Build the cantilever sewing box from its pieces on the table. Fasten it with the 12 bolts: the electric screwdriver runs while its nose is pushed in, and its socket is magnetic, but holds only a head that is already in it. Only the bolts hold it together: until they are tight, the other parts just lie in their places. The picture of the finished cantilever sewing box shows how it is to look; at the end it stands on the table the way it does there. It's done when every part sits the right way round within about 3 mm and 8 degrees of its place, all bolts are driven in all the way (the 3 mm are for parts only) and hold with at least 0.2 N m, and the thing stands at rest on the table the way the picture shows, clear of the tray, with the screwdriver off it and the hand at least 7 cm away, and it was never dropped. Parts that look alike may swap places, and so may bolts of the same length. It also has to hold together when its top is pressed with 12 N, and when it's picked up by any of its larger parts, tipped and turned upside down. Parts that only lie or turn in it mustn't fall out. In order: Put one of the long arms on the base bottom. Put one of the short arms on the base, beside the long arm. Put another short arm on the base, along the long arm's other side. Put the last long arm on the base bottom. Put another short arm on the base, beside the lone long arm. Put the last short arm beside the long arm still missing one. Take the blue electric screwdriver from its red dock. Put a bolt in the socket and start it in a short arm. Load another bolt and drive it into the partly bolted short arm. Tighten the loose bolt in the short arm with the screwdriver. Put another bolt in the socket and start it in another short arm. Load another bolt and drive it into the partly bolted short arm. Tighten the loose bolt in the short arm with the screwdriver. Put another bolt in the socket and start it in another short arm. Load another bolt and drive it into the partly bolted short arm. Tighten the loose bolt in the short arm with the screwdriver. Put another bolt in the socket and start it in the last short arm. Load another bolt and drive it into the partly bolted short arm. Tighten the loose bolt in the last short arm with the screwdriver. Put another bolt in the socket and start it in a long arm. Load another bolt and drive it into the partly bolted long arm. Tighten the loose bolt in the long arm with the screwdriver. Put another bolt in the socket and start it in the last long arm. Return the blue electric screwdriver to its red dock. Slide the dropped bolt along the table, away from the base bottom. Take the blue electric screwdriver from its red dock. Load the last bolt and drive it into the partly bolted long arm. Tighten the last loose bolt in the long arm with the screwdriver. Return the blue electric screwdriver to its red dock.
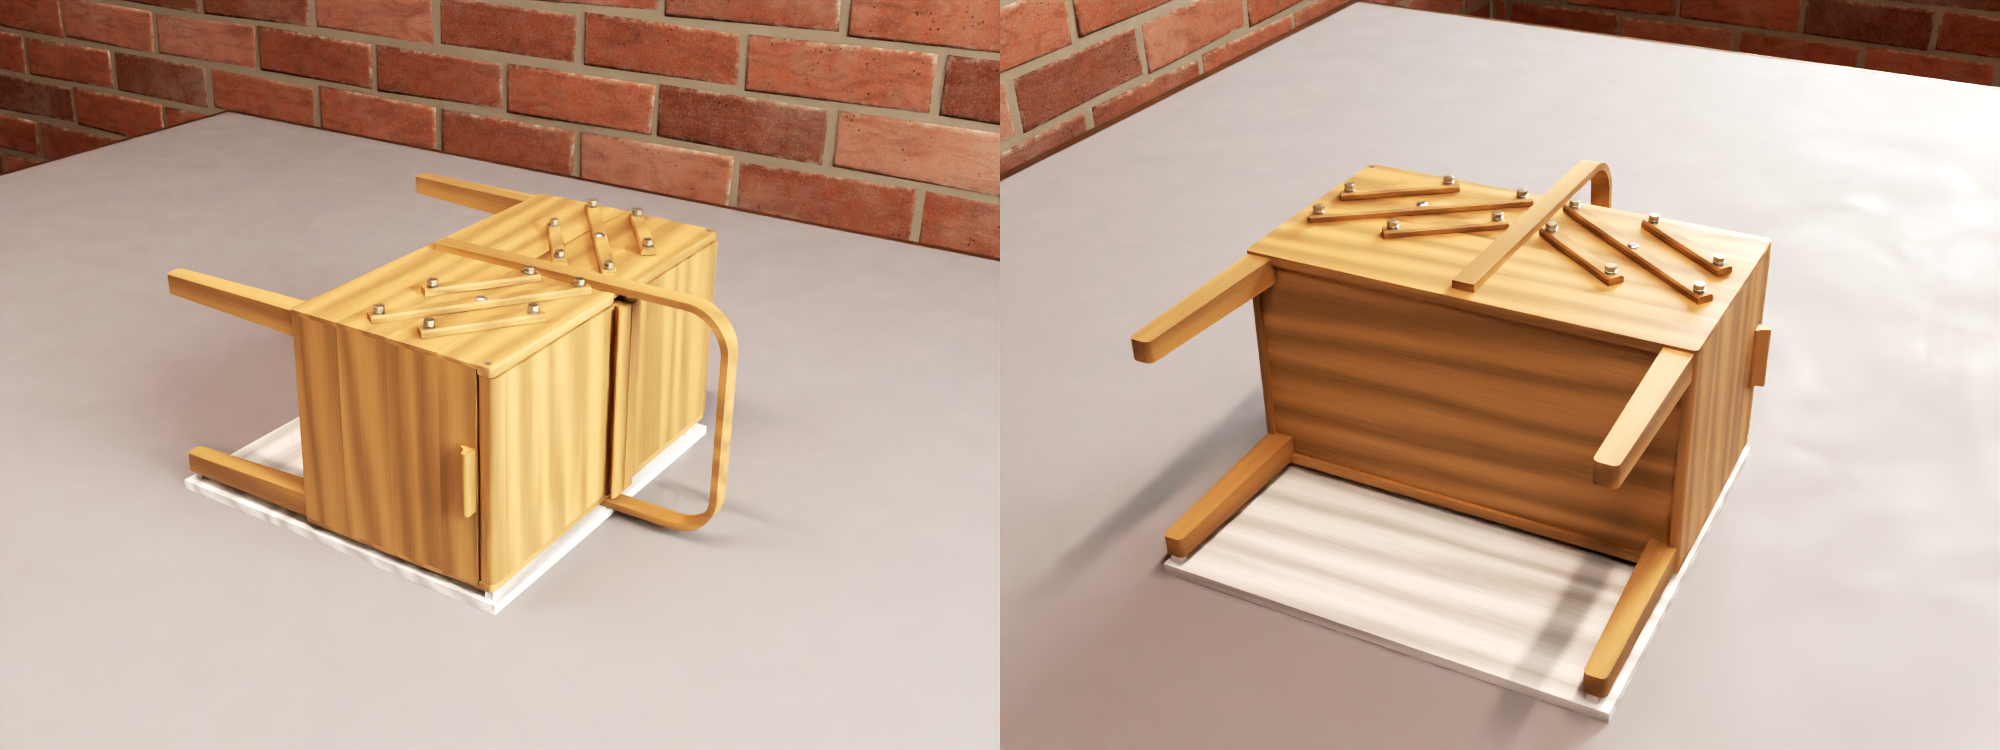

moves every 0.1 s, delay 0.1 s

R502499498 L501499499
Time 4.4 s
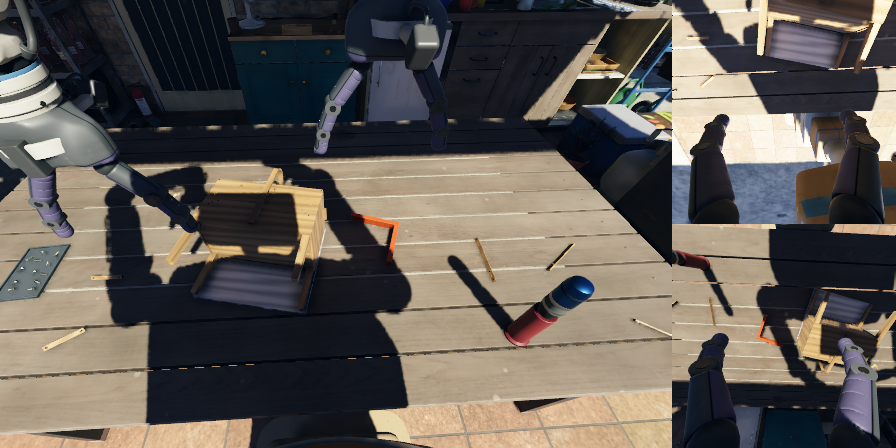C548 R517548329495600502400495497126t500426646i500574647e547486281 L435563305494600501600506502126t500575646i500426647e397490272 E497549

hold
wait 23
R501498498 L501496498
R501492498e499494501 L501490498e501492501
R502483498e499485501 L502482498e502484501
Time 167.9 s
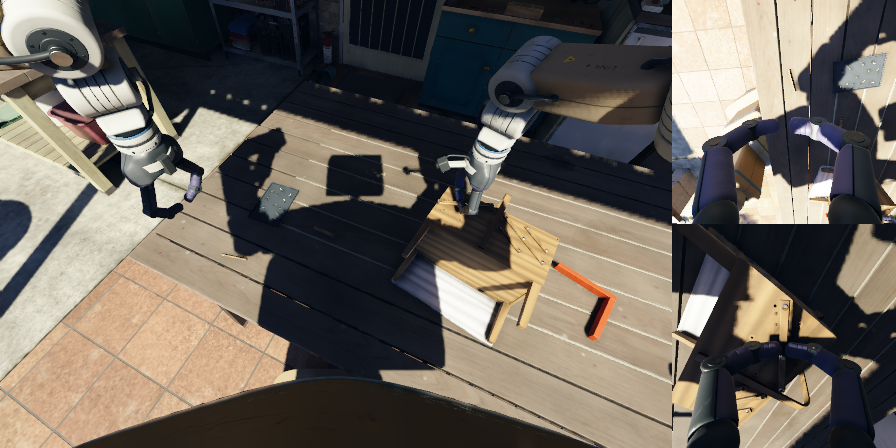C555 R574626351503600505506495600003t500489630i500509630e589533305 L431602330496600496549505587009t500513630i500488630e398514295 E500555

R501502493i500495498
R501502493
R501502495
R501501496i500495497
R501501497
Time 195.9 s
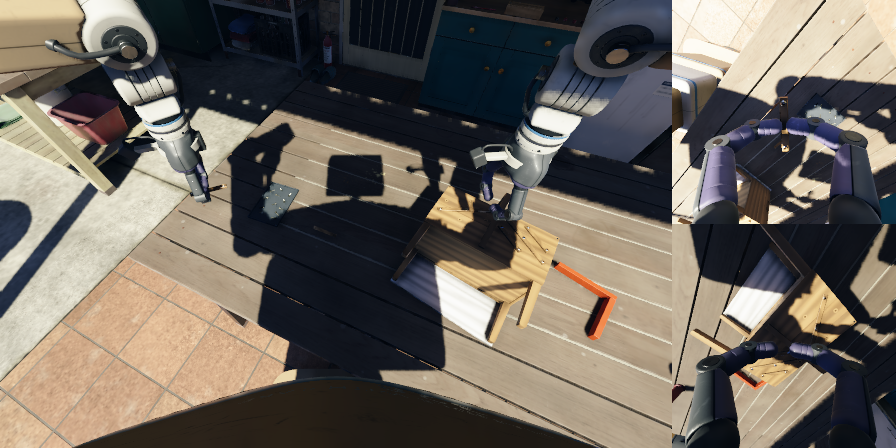C555 R575602332502600505498495600011t500486630i500514630e607514294 L440605342500600495462505592004t500511629i500490630e409518302 E500555

L506496501500470500500e511499503
L505497501500479500500
L502498500500488500500e508498502
hold
L500499498
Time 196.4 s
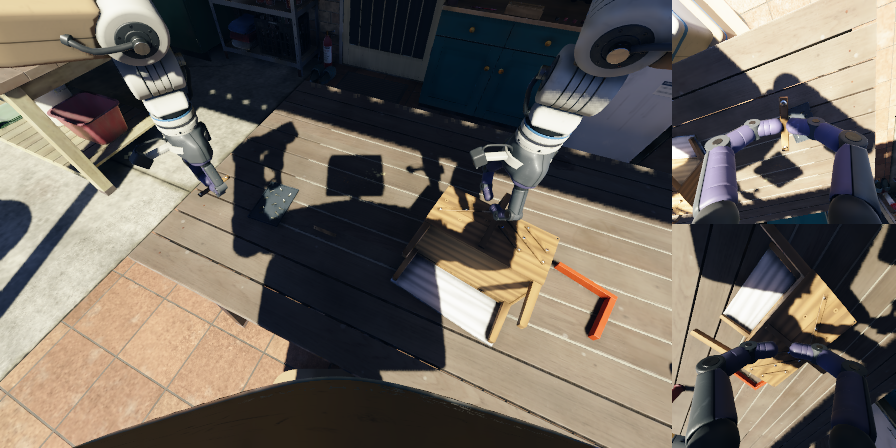C555 R575602332502600505498495600011t500486630i500514630e607514294 L444604344502600495428505569004t500511629i500490630e413517302 E500555

hold
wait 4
Li500504498
B500500499
B500499494
B500497485
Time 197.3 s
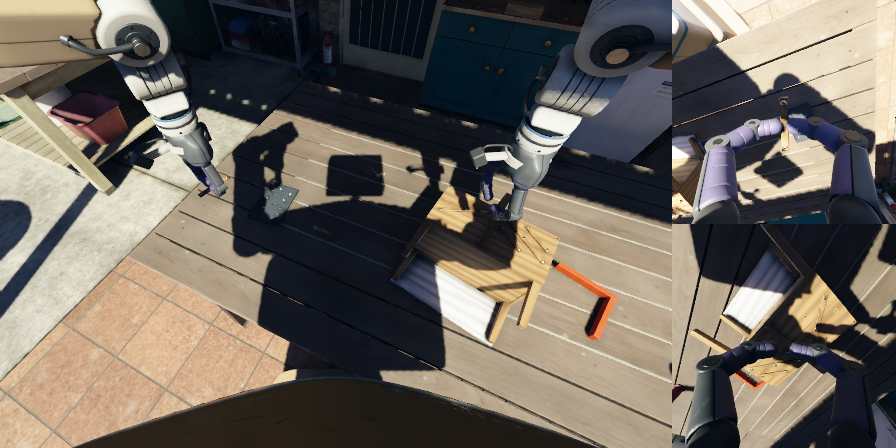C555 R575602332502600505498495600011t500486630i500514630e607514294 L444604344502600495428505569004t500511629i500490630e413516303 E500555

B500494473
B500492463
B500490453
B499489444
B499487436
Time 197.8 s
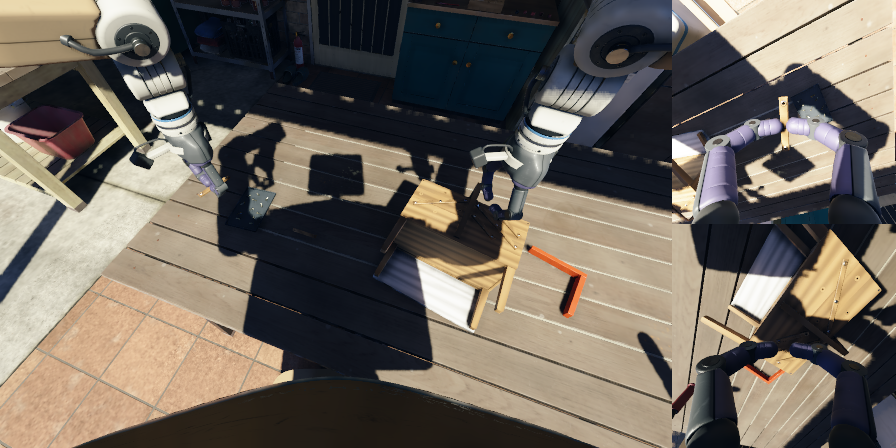C555 R575602332502600505498495600011t500486630i500514630e609514292 L444604344503600495428505569004t500511629i500490630e415516304 E500555

B499485430
B499484424
B499484421
B499483417
B499483417
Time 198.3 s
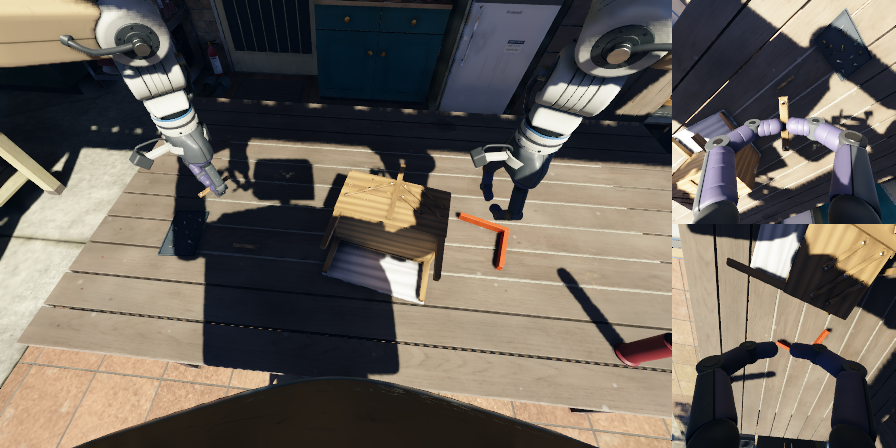C555 R575603332502600505498495600011t500486630i500514630e610514291 L444604344502600495428505569004t500511629i500491630e416516305 E500555

B499483417
B499483421
B499484423
B499486430
B499487436
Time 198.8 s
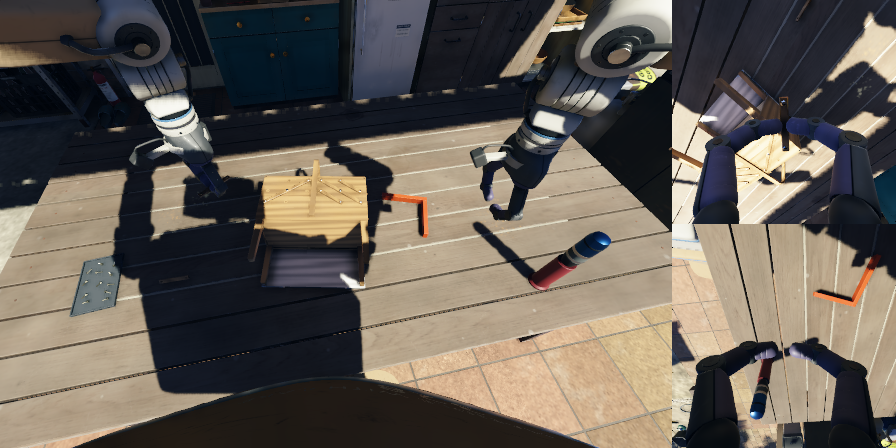C555 R575603331502600505498495600011t500486630i500514630e607514294 L444604344502600495428505569004t500511629i500491630e413516302 E500555

B499488444
B499490452
B500492463
Lt500497499 B500494473
B500497484
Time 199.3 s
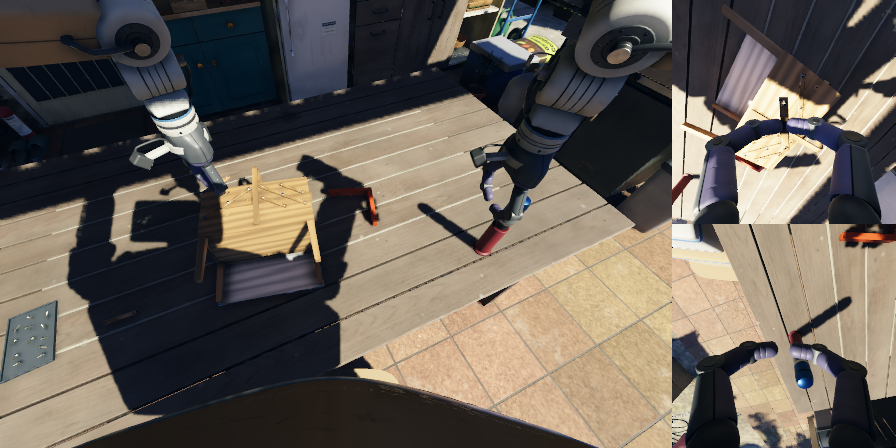C555 R575603332502600505498495600011t500486630i500514630e607514294 L444604344502600495428505569004t500511629i500491630e413516302 E500555

hold
hold
hold
hold
hold
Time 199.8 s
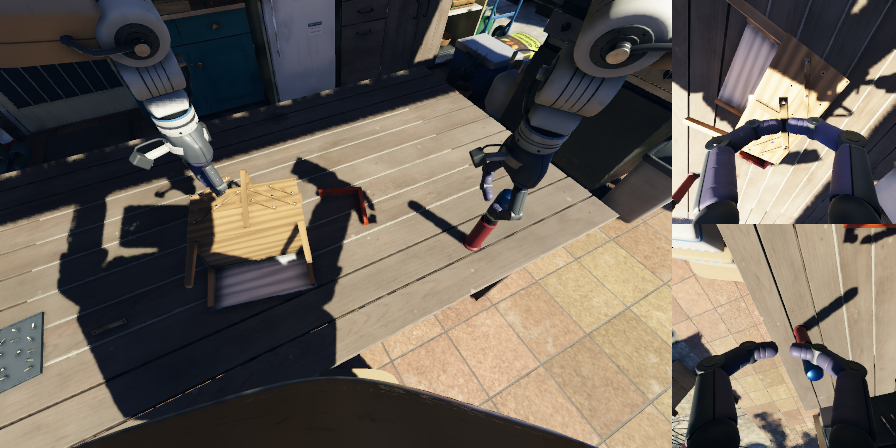C555 R575602332502600505498495600011t500486630i500514630e607514294 L444604344502600495428505569003t500510630i500490630e413516302 E500555

hold
hold
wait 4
L500504498501500501500
L499512498503500503500
L499522498504500503500
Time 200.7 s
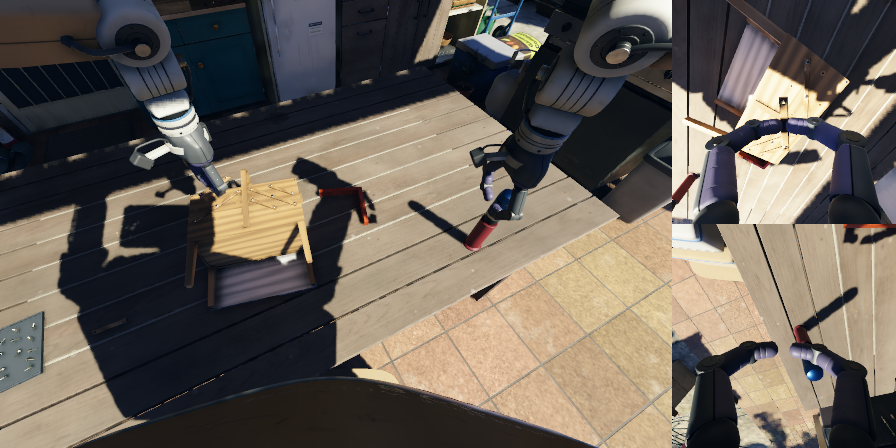C555 R575602332502600505498495600011t500486630i500514630e607514294 L444605344502600496428504569003t500510630i500490630e413517302 E500555

L499530498504499503500
L499532498
L499529499501500501500
L499522499
L499516497
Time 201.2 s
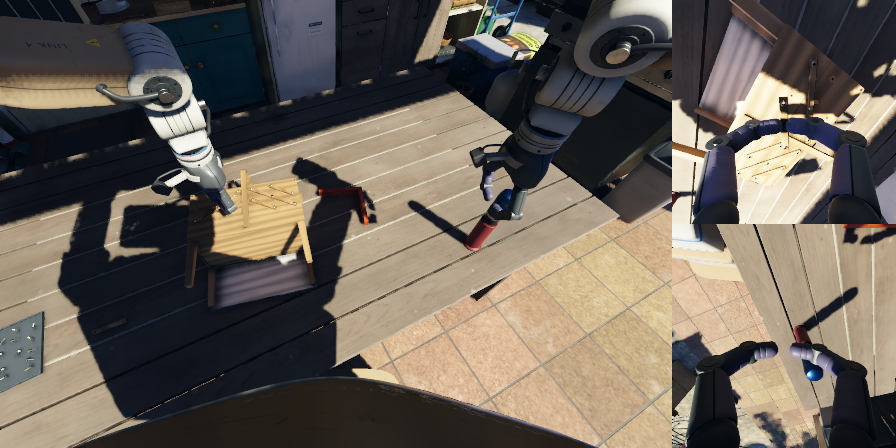C555 R575602332502600505498495600011t500486630i500514630e607514294 L443620344498600500427498569003t500510630i500490630e414525304 E500555

L499508497
hold
L500499499
hold
hold
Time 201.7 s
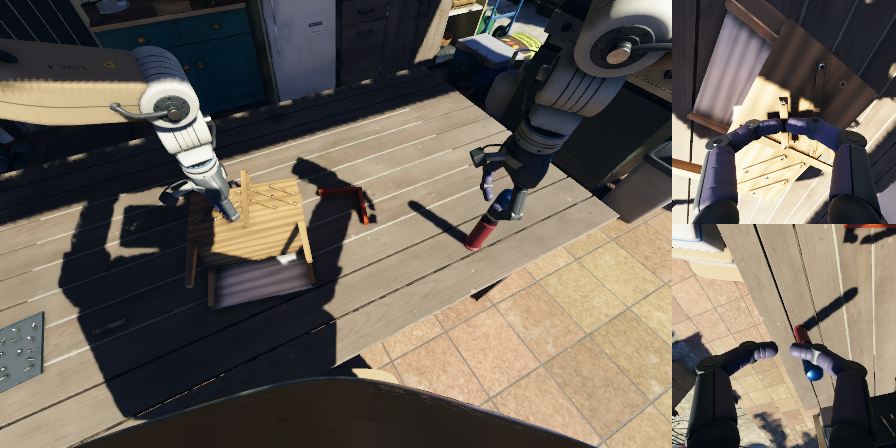C555 R575602332502600505498495600011t500486630i500514630e607514294 L443625344497600500428498569003t500510630i500490630e414529305 E500555

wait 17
L499500500
L499501502i500503499
L499501503
L499501503
L499501503i500504498
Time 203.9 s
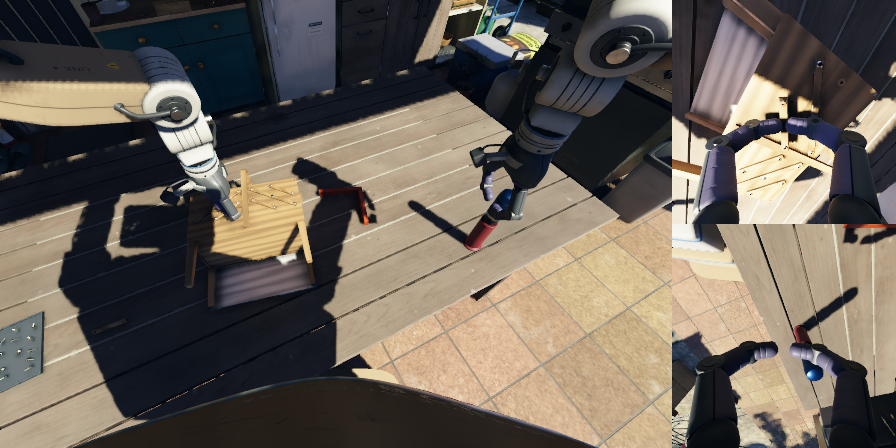C555 R575602332502600505498495600011t500486630i500514630e607514294 L443626346498600500428498569003t500510630i500490630e415529305 E500555

L498502503
L498502502
L498502502
L499502501
L499502500
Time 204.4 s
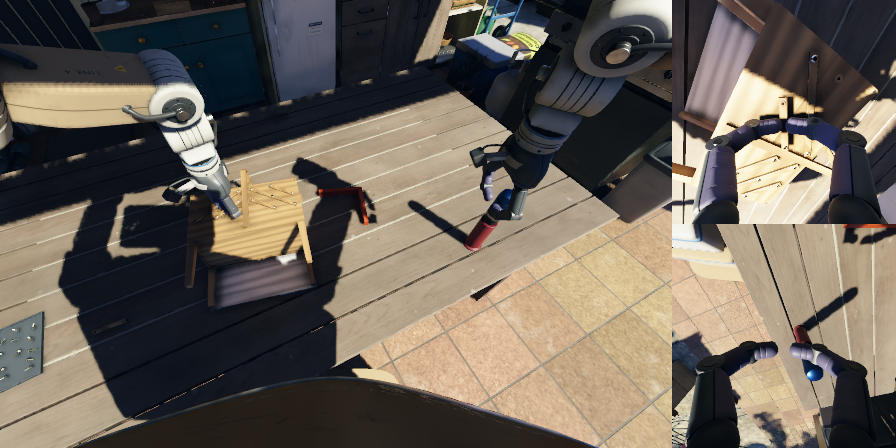C555 R575602332502600505498495600011t500486630i500514630e607514294 L443627348498600500428498569003t500510630i500490630e416531305 E500555

L499501499
L499501498
L499501498
hold
L500498499
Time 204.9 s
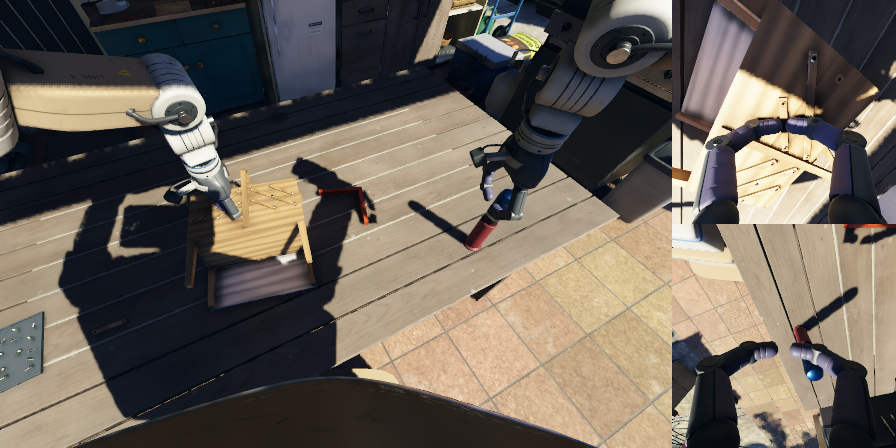C555 R575602332502600505498495600011t500486630i500514630e607514294 L442628348497600500428498569003t500510630i500490630e417532306 E500555

hold
hold
hold
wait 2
L499499498
hold
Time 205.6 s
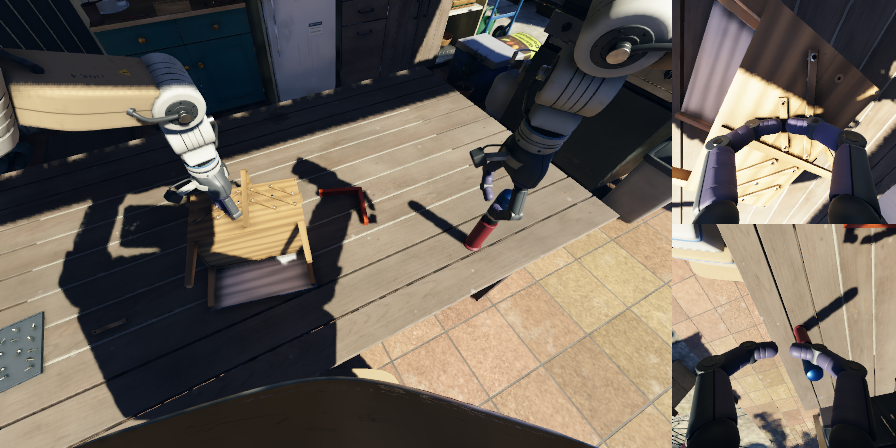C555 R575602332502600505498495600011t500486630i500514630e607514294 L442628348497600500428498569003t500510630i500490630e417532306 E500555

hold
hold
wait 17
L499498498
hold
hold
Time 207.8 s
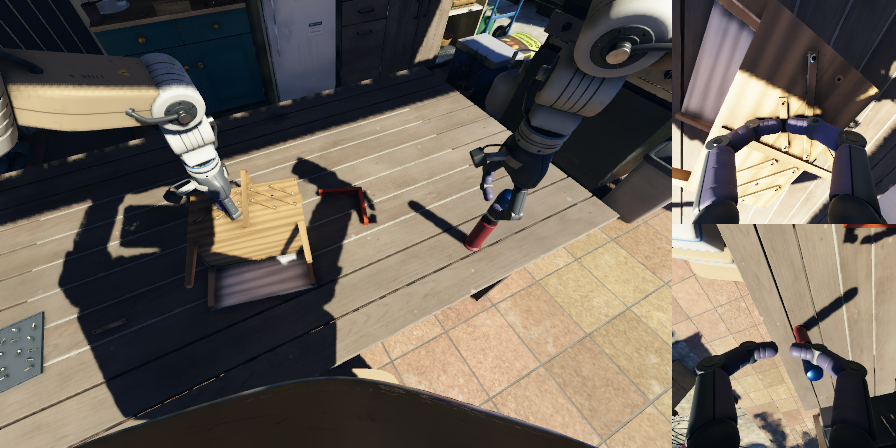C555 R575602332502600505498495600011t500486630i500514630e607514294 L442628348497600500428498569003t500510630i500490630e416531306 E500555

L499499499
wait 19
Lt500498499i500503499
Lt500499500i500501500
Lt500502500i500498500
Lt500503500i500497500
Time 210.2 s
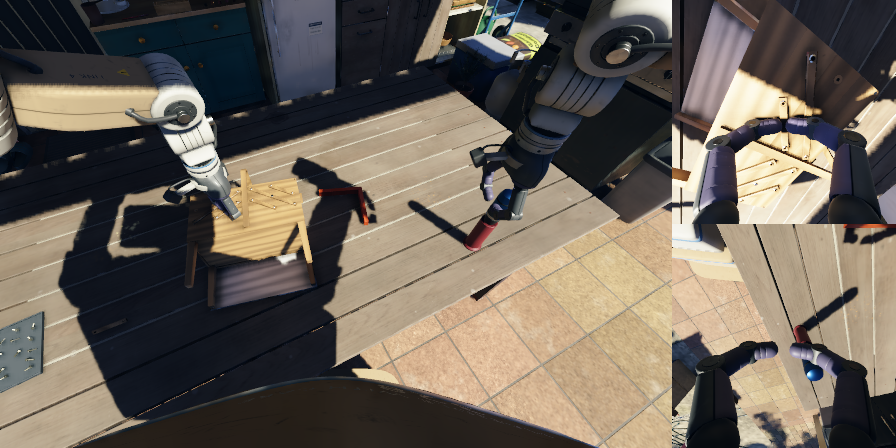C555 R575602332502600505498495600011t500486630i500514630e607514294 L442628348497600500428498569003t500510630i500490630e416532306 E500555

hold
hold
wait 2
L500498498
L499497499
L499494499
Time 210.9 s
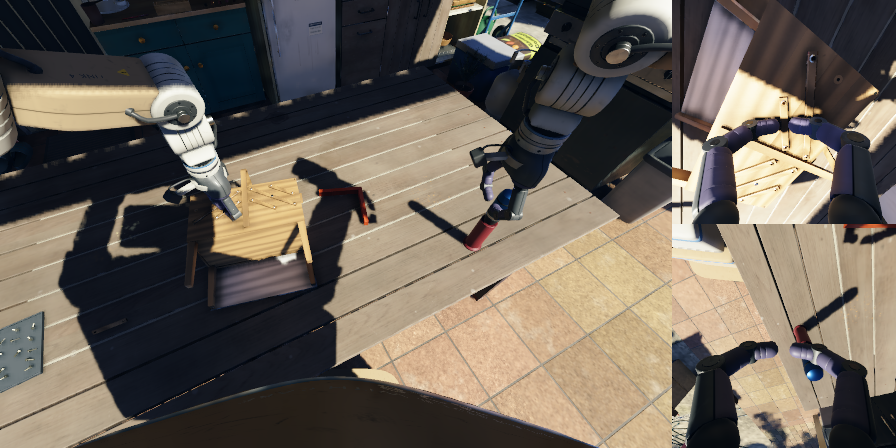C555 R575602332502600505498495600011t500486630i500514630e607514294 L442628348497600500428498569009t500513630i500488630e416531306 E500555

L499490498500499500500
L499486497
L499482497
L500481498
L500484498
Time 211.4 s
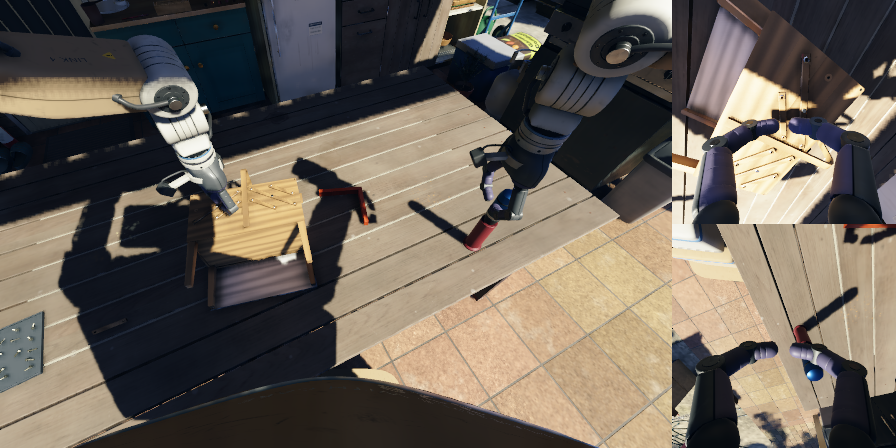C555 R575602332502600505498495600011t500486630i500514630e607514294 L442622348498600501427498568009t500513630i500488630e415528305 E500555

L500489499
L500494499
hold
hold
hold
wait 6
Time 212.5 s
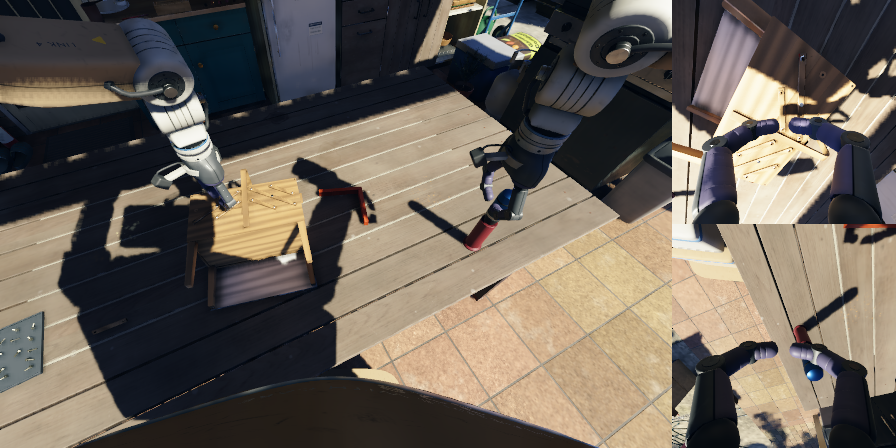C555 R575602332502600505498495600011t500486630i500514630e607514294 L442618348497600500427498568009t500513630i500488630e415525305 E500555

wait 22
L499494498
L499486497500501500500t500501500i500499500
L493477495500505500500t500503500i500497500
L483470493499510500500t500501500i500499500
L471473490498517499500t500506500i500493500
L461483488497523499500t500503500i500497500
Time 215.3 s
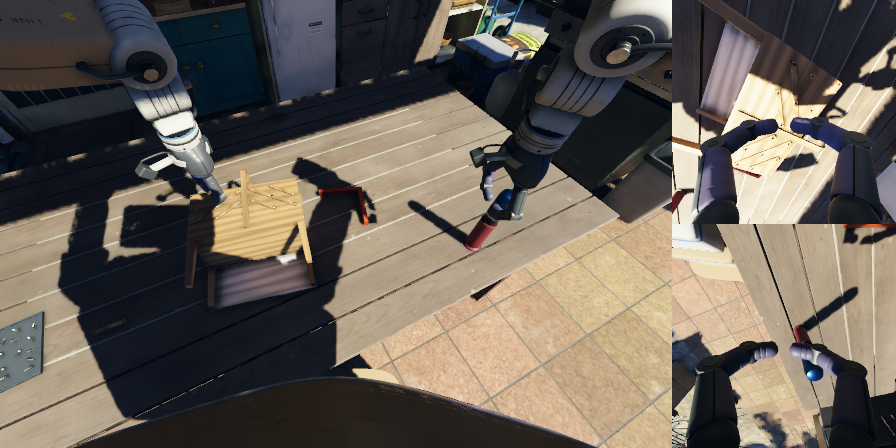C555 R575602332502600505498495600011t500486630i500514630e607514294 L437609346497600500434498575013t500515630i500486630e408518301 E500555

L454491486497527499500t500510501i500490500
L453496485497528499500t500504500i500496500
L454497484498527499500t500510501i500490500
L457497485498526499500t500504500i500496500
L466496488498522499500t500507500i500493500
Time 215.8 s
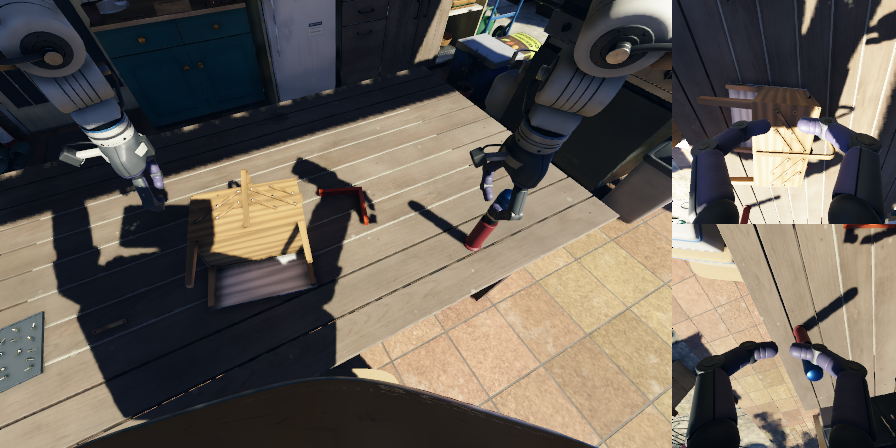C555 R575602332502600505498495600011t500486630i500514630e607514294 L415605338499600496472503596030t500524630i500477630e394515293 E500555

L477497492499515499500
L487498495500508500500
L495498497
hold
hold
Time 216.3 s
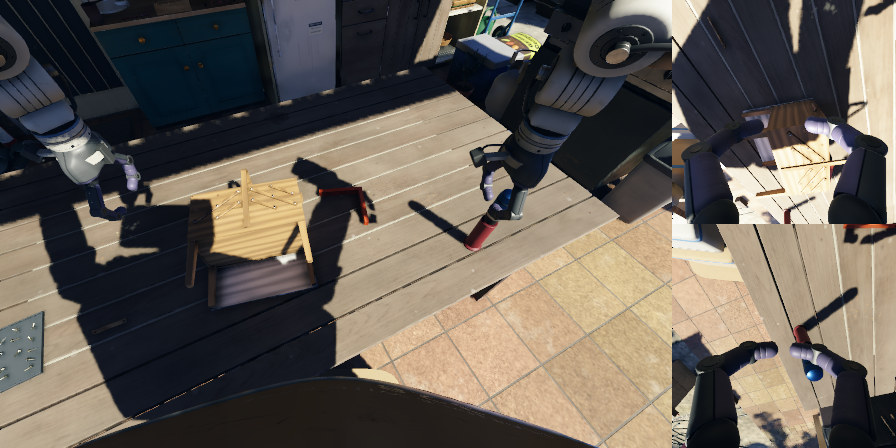C555 R575602332502600505498495600011t500486630i500514630e607514295 L403605335499600495496505600044t500531630i500470630e388514288 E500555

hold
B500500502
B500500512
B500500528
B500500544
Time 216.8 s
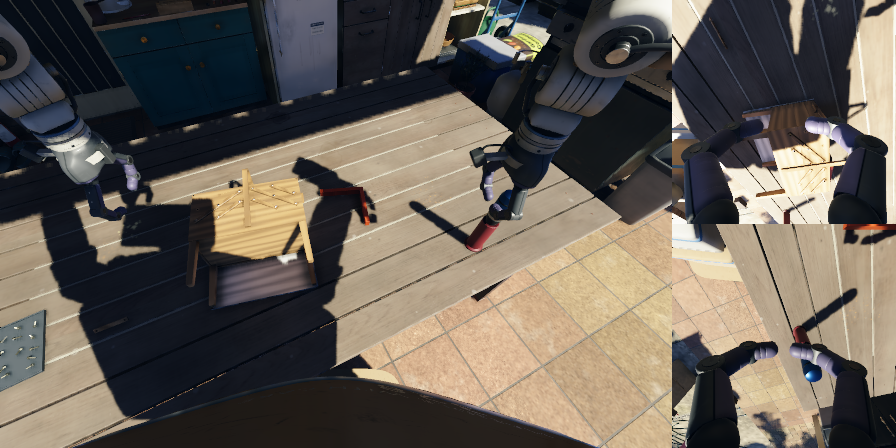C555 R575602332502600505498495600011t500486630i500514630e607514295 L403605335499600495496505600044t500531630i500470630e388514289 E500555

B500500558
B500500566
B501500567
B501499564
B500499556
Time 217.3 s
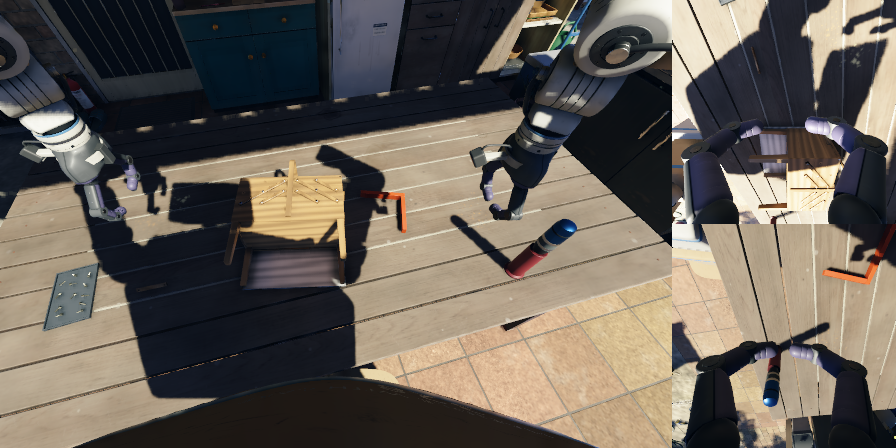C555 R575602332502600505498495600011t500486630i500514630e607514295 L403605335499600495496505600044t500531630i500470630e388514289 E500555

B500500541
B500500526
hold
hold
hold
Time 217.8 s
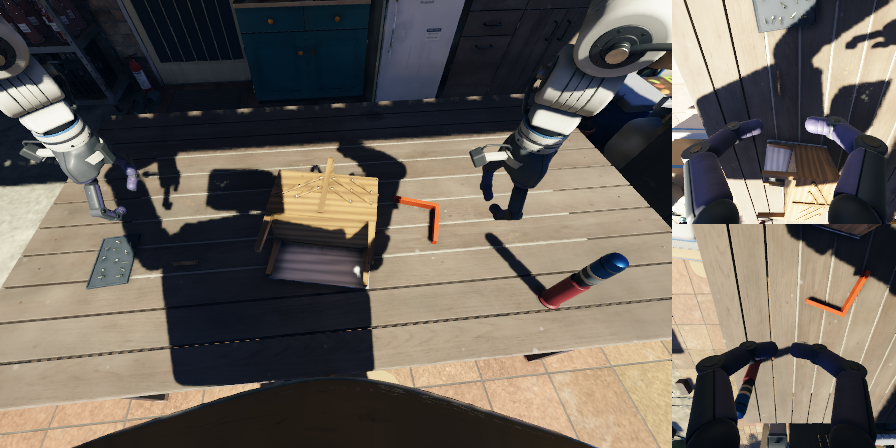C555 R575602332502600505498495600011t500486630i500514630e607514295 L403605335499600495496505600044t500531630i500470630e388514289 E500555

hold
hold
hold
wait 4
L500499498
L499506498
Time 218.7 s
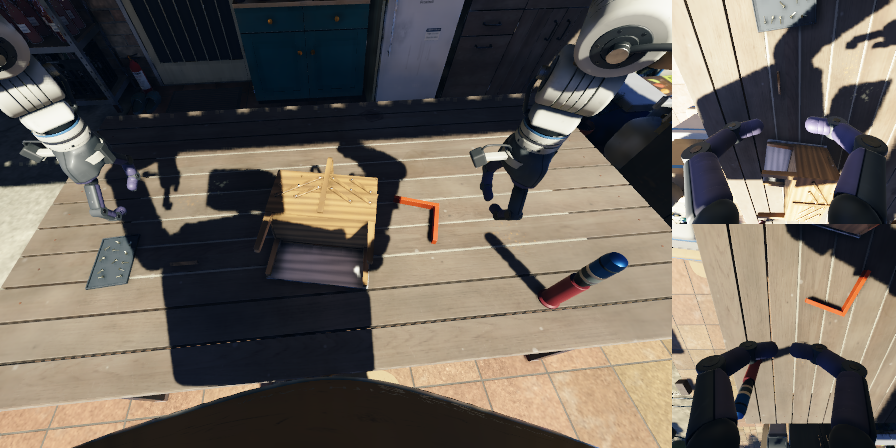C555 R575602332502600505498495600011t500486630i500514630e607514295 L403605335499600495496505600044t500531630i500470630e388514289 E500555

L498515497e498516504
L498528497
L497539496e498532507
L498545496
L499548497
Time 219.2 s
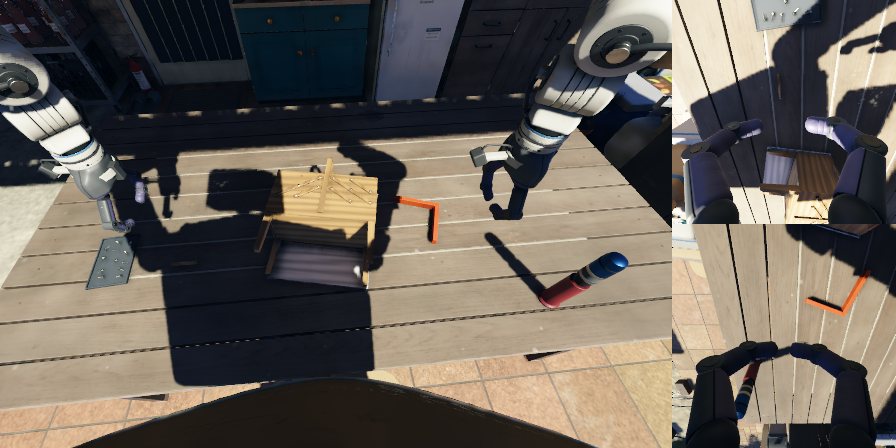C555 R575602332502600505498495600011t500486630i500514630e607514295 L402616334499600495496505600044t500531630i500470630e386522290 E500555

L501548498e507536509
Re498501502 L501548499
L501546499
L500545498
L501531500
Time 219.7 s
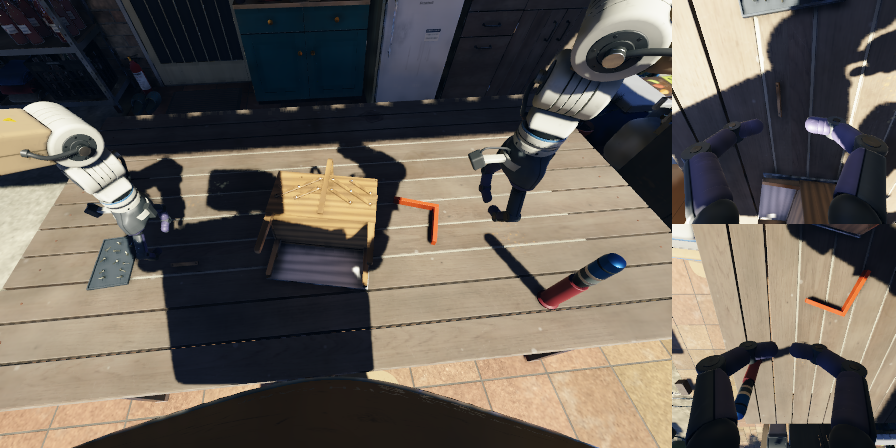C555 R575603332502600505498495600011t500486630i500514630e607515295 L402643333499600494496506600044t500531630i500470630e389541293 E500555

L501523499
L501511499
hold
hold
hold
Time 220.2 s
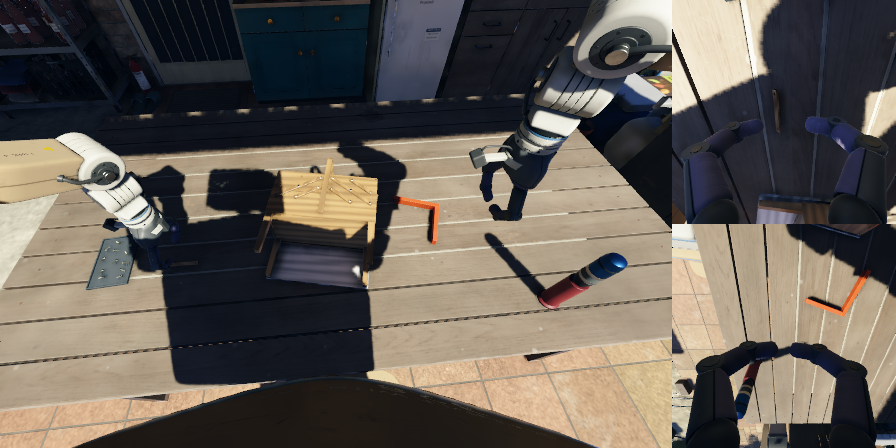C555 R575603332502600505498495600011t500486630i500514630e607515295 L402653333499600495496505600044t500531630i500470630e392549294 E500555

hold
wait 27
L501500497i500499500
L502505493
L503510489t500501500
L504514487
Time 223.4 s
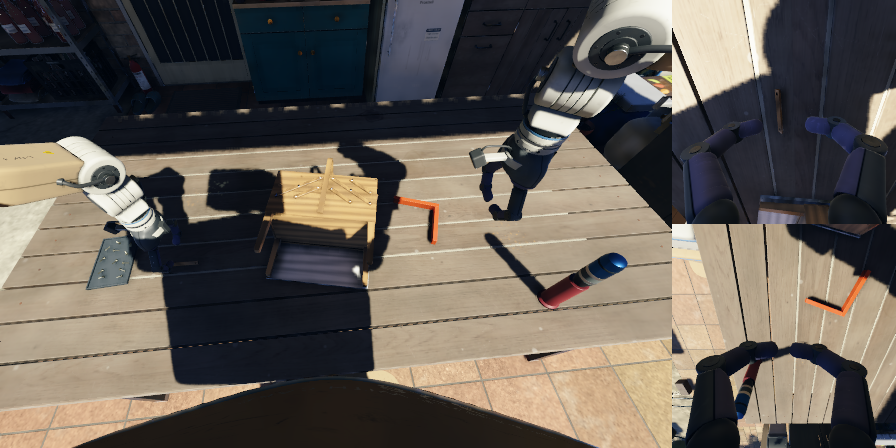C555 R575603332502600505498495600011t500486630i500514630e607515295 L403655332499600495496505600045t500531630i500470630e392549294 E500555

L504515488500500500500
L502515491
L501513496
L501511498
L501508499
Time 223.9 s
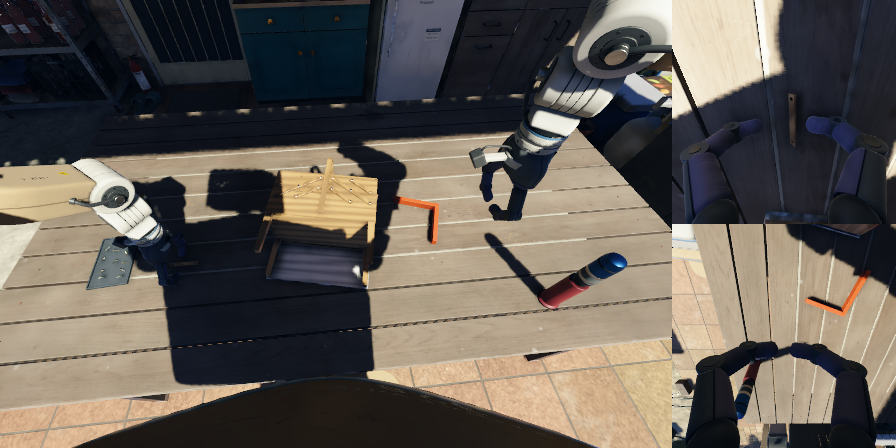C555 R575603332502600505498495600011t500486630i500514630e607515295 L404664328499600495496505600046t500532630i500469630e393555293 E500555

hold
hold
Lt500498500i500503500
Lt500499500i500503499
Lt500498499i500506498
Lt500498499i500501500
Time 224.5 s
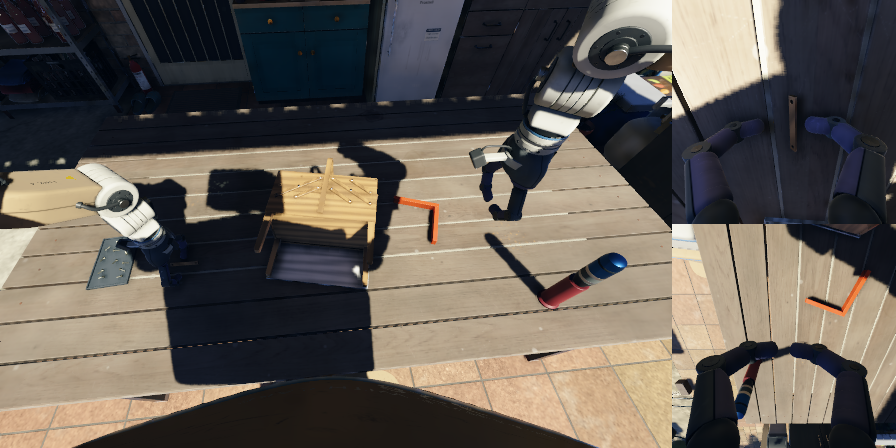C555 R575603332502600505498495600011t500486630i500514630e607515295 L404665328499600495496505600042t500531630i500472630e394556293 E500555

Lt500495500i500502501
L500498498t500497500i500501501
L500498497t500496499i500505499
L501498497t500496498i500508497
L501498497t500496499i500506498
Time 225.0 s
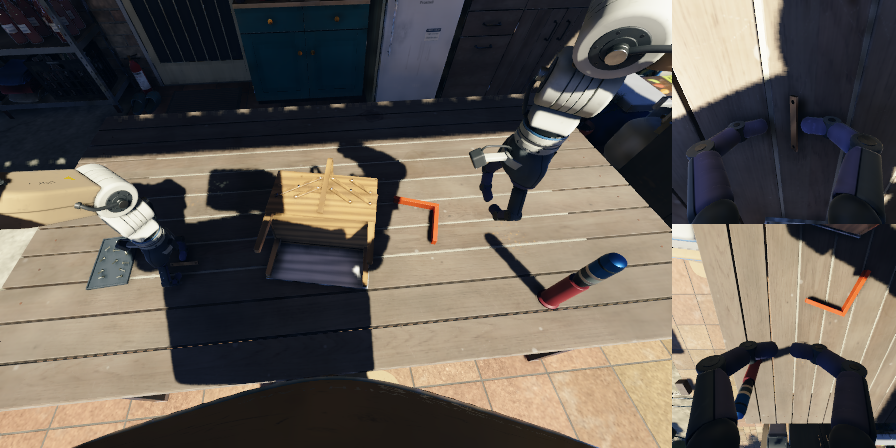C555 R575603332502600505498495600011t500486630i500514630e607515295 L404665328499600495496505600033t500526629i500476630e393556293 E500555

L500498496t500496499i500505498e502498503
L500498496t500497500i500503500
L501498497t500497500i500504500
L501499497t500496500i500504500
Lt500496499i500505499
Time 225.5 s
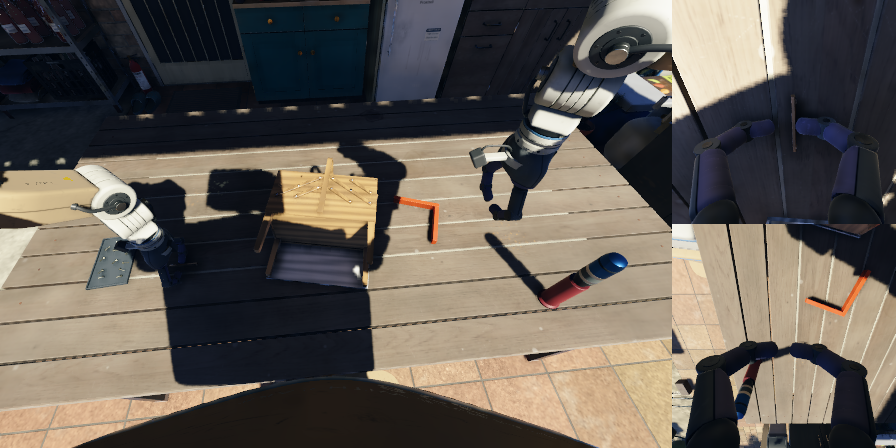C555 R575603332502600505498495600011t500486630i500514630e607515295 L404665327499600495496505600019t500519628i500484628e393555293 E500555

Lt500497500i500503500
L500498499t500497500i500504500
L500498501t500501502i500496503
hold
hold
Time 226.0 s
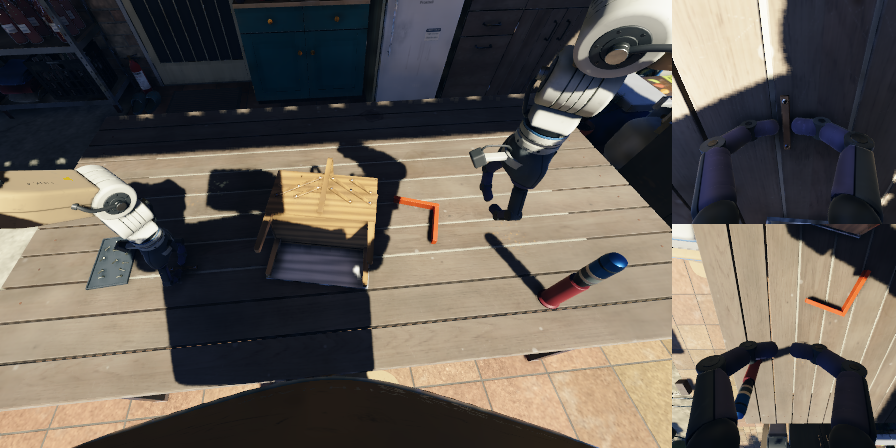C555 R575603332502600505498495600011t500486630i500514630e607515295 L404665327499600495496505600016t500517629i500485630e393555293 E500555

hold
hold
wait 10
L501500499
L501501500t500499500
Lt500497500i500503499
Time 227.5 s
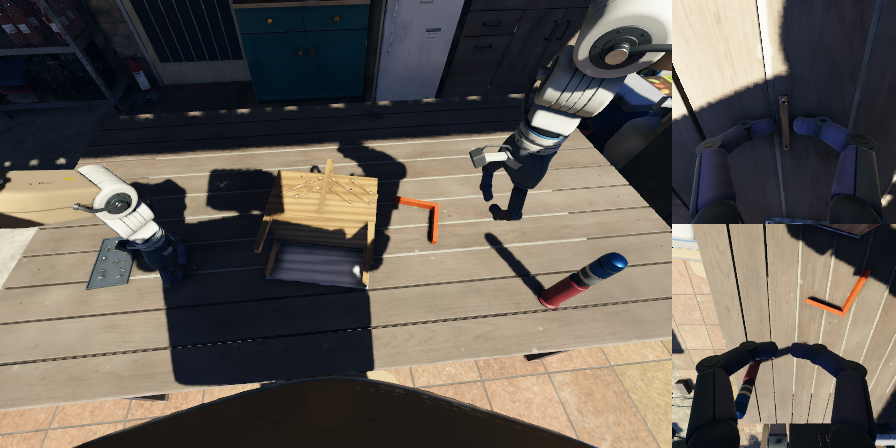C555 R575603332502600505498495600011t500486630i500514630e607515295 L404665328499600495496505600019t500518630i500483630e393555293 E500555

L500500500t500496499i500505498
hold
L500499498
Lt500499500
Li500501500
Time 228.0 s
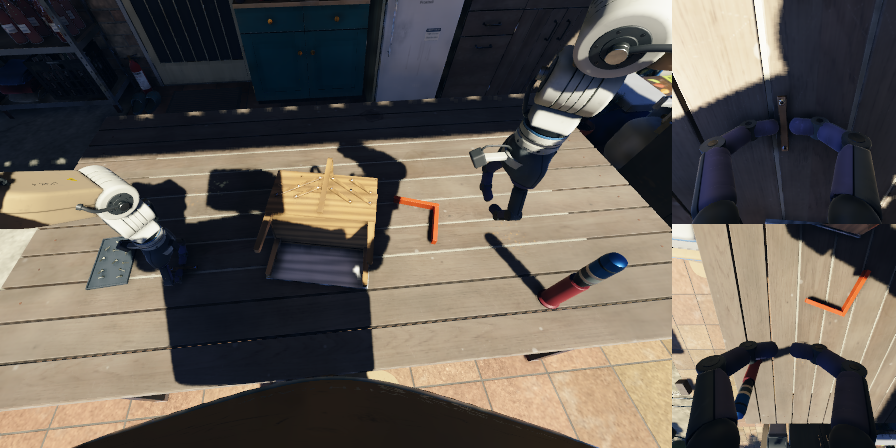C555 R575603332502600505498495600011t500486630i500514630e607515295 L404666328499600495496505600009t500513629i500487628e394555293 E500555

L501499499t500499500
hold
Lt500499500i500502500
Lt500499500
Lt500499500
Lt500498500i500501500
Li500501500
hold
L500499499i500502500
Lt500499500
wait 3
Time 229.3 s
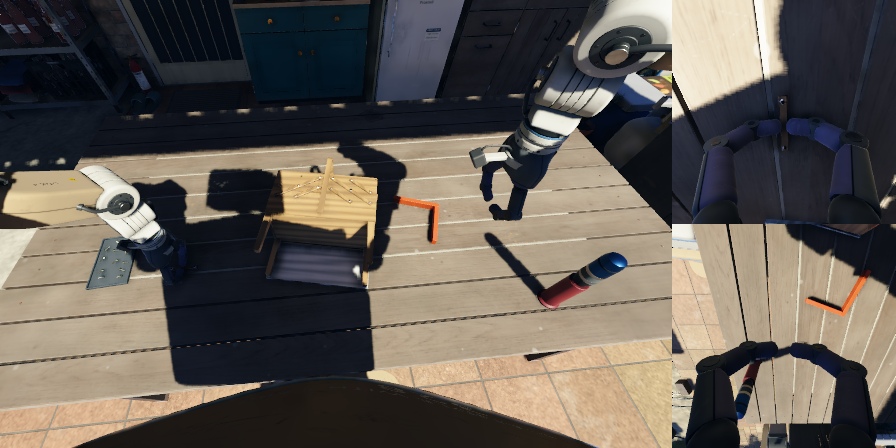C555 R575603332502600505498495600011t500486630i500514630e607515295 L404666328499600495496505600004t500511628i500490629e394556294 E500555

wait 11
Le498518492
Lt500498500i500503499
hold
hold
L500499498
hold
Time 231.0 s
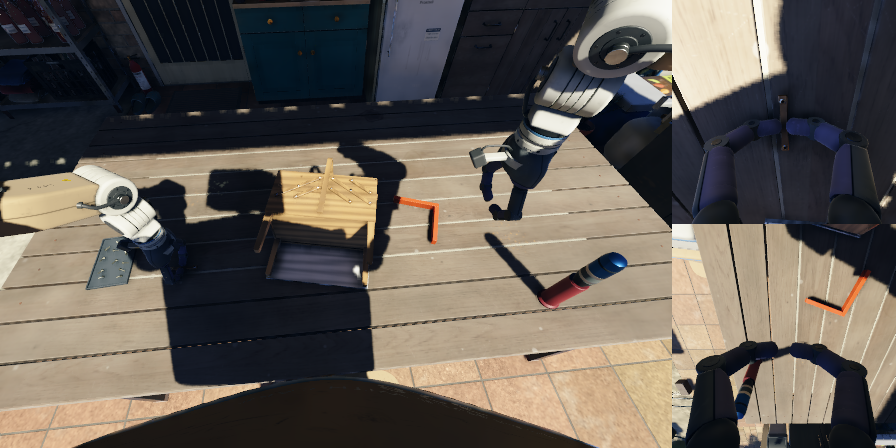C555 R575603332502600505498495600011t500486630i500514630e607515295 L404666328499600495496505600004t500511629i500490629e393560291 E500555

hold
L500498498
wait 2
L500499499
hold
Li500504498
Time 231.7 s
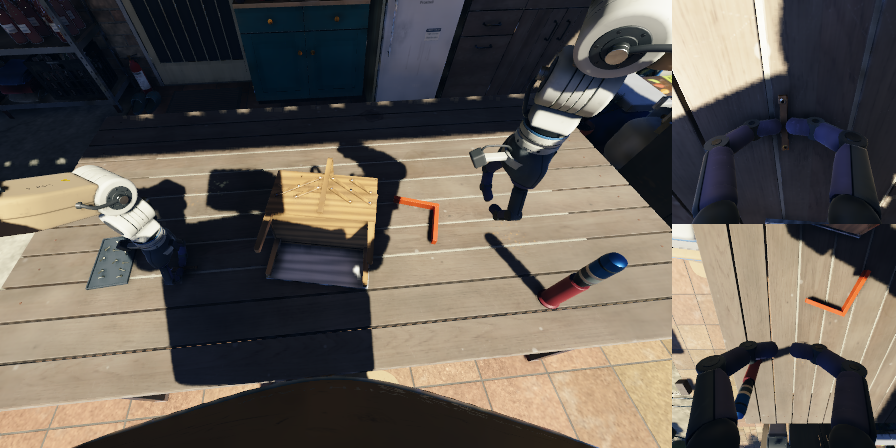C555 R575603332502600505498495600011t500486630i500514630e607515295 L404666328499600495496505600004t500510629i500490629e392560291 E500555

hold
L500498499e502505500
L500493499
L500487498t500498499
L500477498t500497499
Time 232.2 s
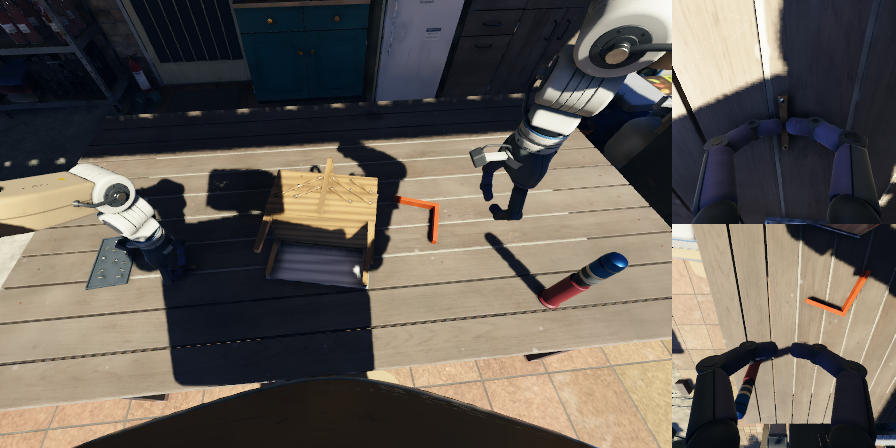C555 R575602332502600505498495600011t500486630i500514630e607514295 L404664328499600495496505600004t500510629i500490629e392560290 E500555

L501468498
L501459499i500504499
L500453499
L500451499499500500500
L501450499i500505498
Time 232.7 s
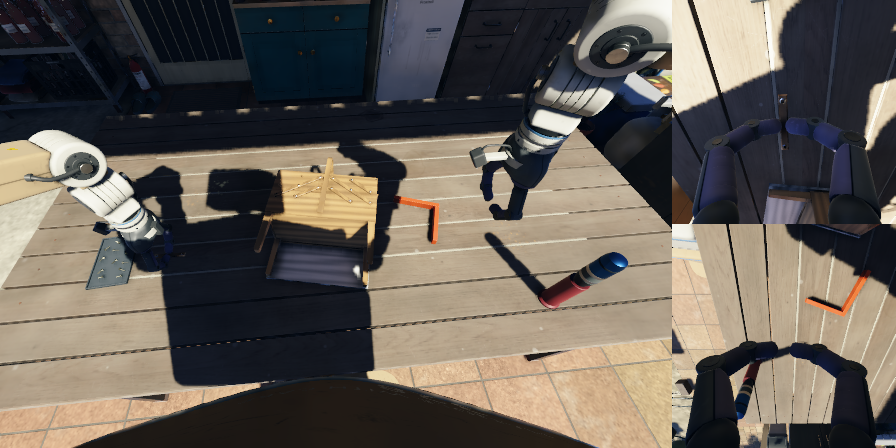C555 R575602332502600505498495600011t500486630i500514630e607514295 L404645328498600496496504600004t500510630i500490630e385550288 E500555

L501451499e496472501
L500449499t500497498e498465502
L501450500i500505497e501461502
L503450501499498500500e505460503
L506454506499489500500e512463507
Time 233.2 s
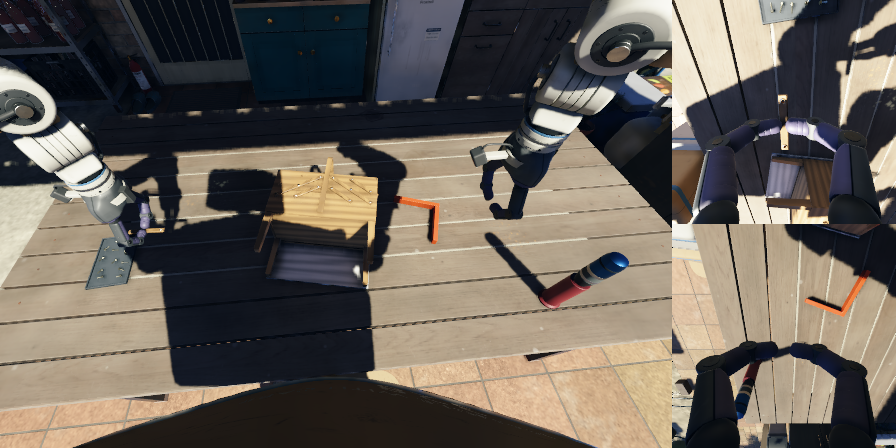C555 R575602332502600505498495600011t500486630i500514630e607513295 L404619328498600496495504600004t500510630i500490630e381532287 E500555

L509459514499479500500e521464512
L511473522499468500500
L513484527499462500500e533488522
L514491527500462500500
L513494524501466501500
